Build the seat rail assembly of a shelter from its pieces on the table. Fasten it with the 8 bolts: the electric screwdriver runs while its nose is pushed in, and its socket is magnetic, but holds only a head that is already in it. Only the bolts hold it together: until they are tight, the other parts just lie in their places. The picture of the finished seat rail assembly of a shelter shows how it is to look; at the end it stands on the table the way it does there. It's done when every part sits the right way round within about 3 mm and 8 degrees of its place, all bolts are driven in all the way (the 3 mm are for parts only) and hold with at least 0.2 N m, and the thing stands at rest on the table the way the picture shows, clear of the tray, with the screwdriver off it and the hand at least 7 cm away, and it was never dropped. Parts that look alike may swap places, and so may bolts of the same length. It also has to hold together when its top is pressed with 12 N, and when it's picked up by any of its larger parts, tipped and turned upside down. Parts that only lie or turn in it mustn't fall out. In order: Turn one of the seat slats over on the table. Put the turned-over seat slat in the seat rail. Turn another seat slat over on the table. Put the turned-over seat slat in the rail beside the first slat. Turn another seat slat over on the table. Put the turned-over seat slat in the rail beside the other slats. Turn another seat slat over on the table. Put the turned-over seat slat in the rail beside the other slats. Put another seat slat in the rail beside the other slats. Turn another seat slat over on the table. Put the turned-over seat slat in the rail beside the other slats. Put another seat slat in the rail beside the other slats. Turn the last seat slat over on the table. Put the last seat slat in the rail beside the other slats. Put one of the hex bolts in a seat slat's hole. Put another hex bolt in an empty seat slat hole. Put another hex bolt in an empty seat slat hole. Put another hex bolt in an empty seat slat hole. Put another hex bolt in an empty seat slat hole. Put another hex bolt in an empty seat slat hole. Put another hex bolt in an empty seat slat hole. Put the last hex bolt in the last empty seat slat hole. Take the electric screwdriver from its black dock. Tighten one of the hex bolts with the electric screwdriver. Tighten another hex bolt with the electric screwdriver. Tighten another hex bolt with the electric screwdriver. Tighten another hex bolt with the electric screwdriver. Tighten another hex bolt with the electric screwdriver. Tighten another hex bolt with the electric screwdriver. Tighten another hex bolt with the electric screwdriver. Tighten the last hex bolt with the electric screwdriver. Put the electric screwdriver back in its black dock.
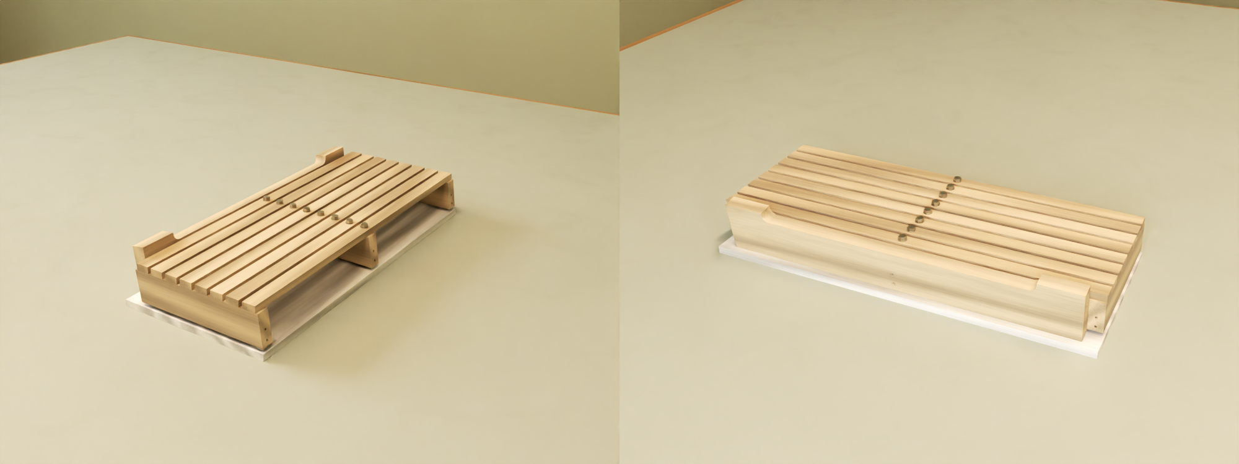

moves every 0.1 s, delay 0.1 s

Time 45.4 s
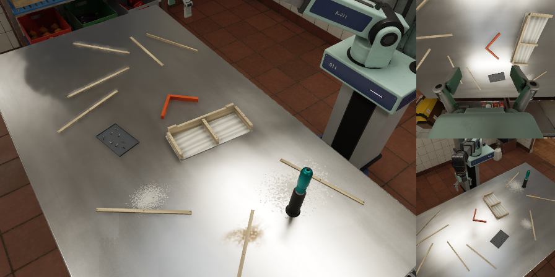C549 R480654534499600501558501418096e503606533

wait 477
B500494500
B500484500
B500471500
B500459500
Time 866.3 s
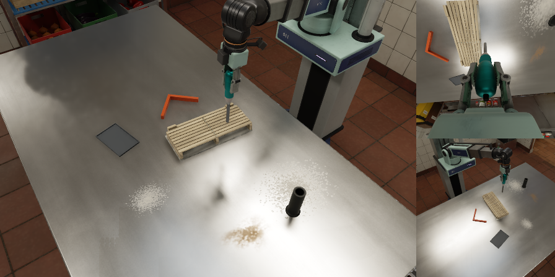C549 R524672452495600497550500413034e541623474

R540496450500483500500
R539498450499483500500
R539498449499484500500
R539498450499484500500
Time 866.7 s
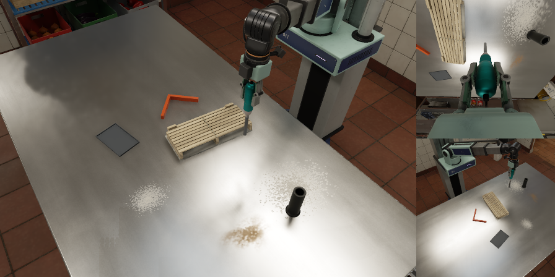C549 R539670433496600496567500426034e554621455

R539499450500484500500
R540499450500484499500
R541500450500484499500
R541500450499484500500
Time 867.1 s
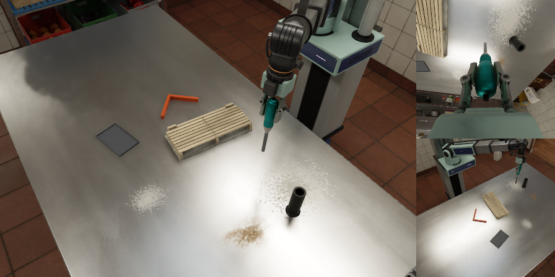C549 R551670418496600495579500438034e562620444

R540501450499485500500
R538500451499485500500
R535499454500486500500
R529501461500487500500
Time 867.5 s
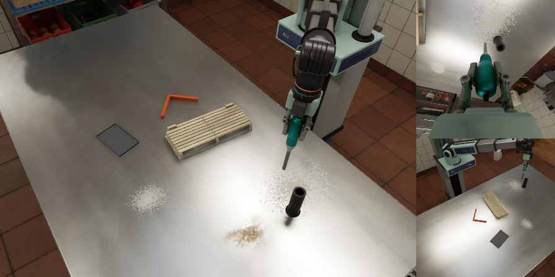C549 R566671399497600494590500455034e576620424

R523503469500490500500
R515507480
R509508489
R504506496
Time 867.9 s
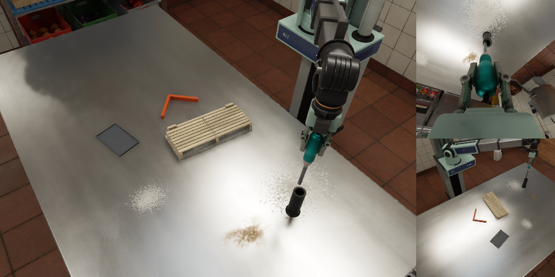C549 R574672389498600494594500465034e580621417

R501503499
hold
hold
hold
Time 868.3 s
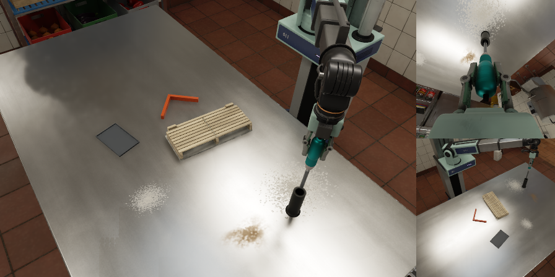C549 R575674388498600494594500465034e581623416

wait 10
R501504501
R502513501
R502524500
R501535499
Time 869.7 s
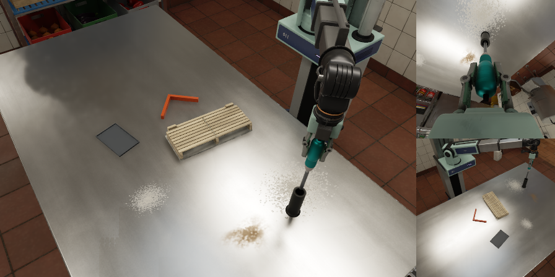C549 R575677388498600494594500465034e581626416

R500539499
R500539499
R500537499
R499537498
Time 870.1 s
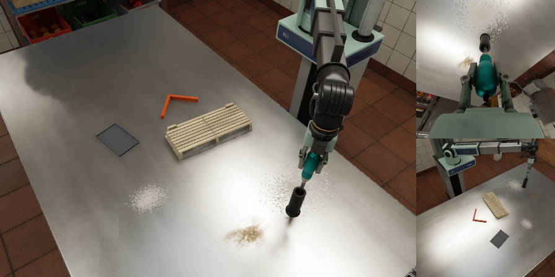C549 R575691388498600494594500465034e581638416

R499534499
R500528500
R501521501
R501515501
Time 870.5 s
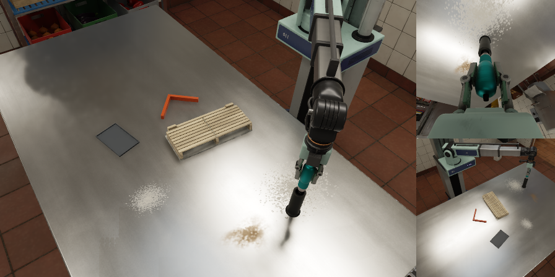C549 R575702387498600494594500465034e581647416

R500511501
R500509501
R500507501500499499500
hold
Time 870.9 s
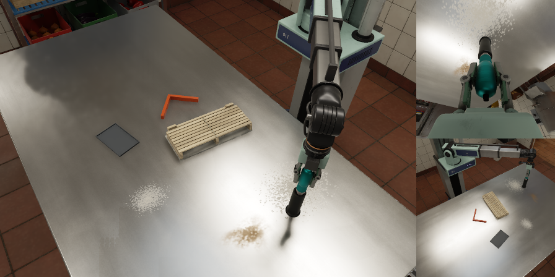C549 R574705387497600494594500466034e581650416

hold
R502501501
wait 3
R502501501501500499520
hold
hold
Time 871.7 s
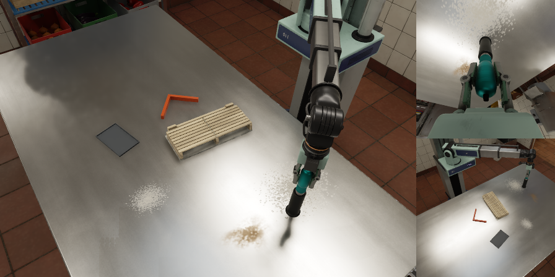C549 R574705387497600494594500466034e581651416

hold
hold
hold
R500497500
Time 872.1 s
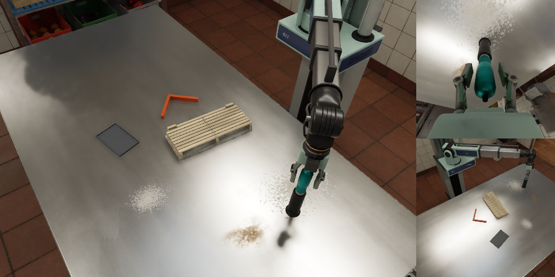C549 R575706388498600494594500466054e581651416

R500490499
R500480498
R499469499
R499460500
